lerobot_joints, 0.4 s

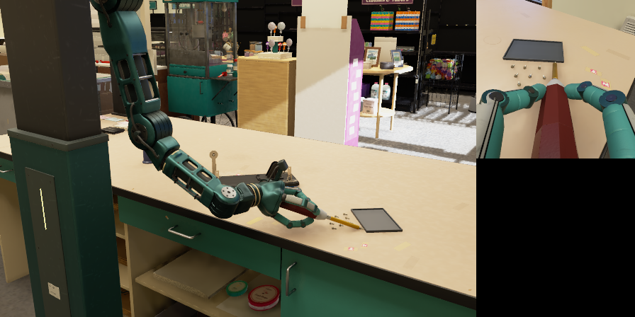R joints 80 7 54 101 -67 3, 318 -423 52, 58 -72 -38, -81 -43 -41, 24, tips 0 -21 152, 18 10 151, -16 9 152. Torso joints 728. Base. Camera -717 -969 543, 76 58 -28, 60 -80 -1
{"j1.pos": 80.5, "j2.pos": 7.3, "j3.pos": 53.7, "j4.pos": 101.4, "j5.pos": -66.9, "j6.pos": 2.7, "grip.pos": 16, "thumb_x.pos": 0.0, "thumb_y.pos": -21.5, "thumb_z.pos": 151.6, "index_x.pos": 18.1, "index_y.pos": 10.5, "index_z.pos": 151.5, "middle_x.pos": -16.2, "middle_y.pos": 9.4, "middle_z.pos": 151.5, "t1.pos": 727.7, "forward.pos": 0.0, "left.pos": 0.0, "turn_left.pos": 0.0}

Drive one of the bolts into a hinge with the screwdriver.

{"j1.pos": 80.1, "j2.pos": 7.9, "j3.pos": 54.5, "j4.pos": 98.0, "j5.pos": -66.1, "j6.pos": 2.3, "grip.pos": 6, "thumb_x.pos": -2.0, "thumb_y.pos": 4.5, "thumb_z.pos": 137.5, "index_x.pos": -7.8, "index_y.pos": -0.5, "index_z.pos": 136.0, "middle_x.pos": 9.3, "middle_y.pos": -12.6, "middle_z.pos": 131.5, "t1.pos": 727.7, "forward.pos": -0.1, "left.pos": 0.0, "turn_left.pos": 0.0}
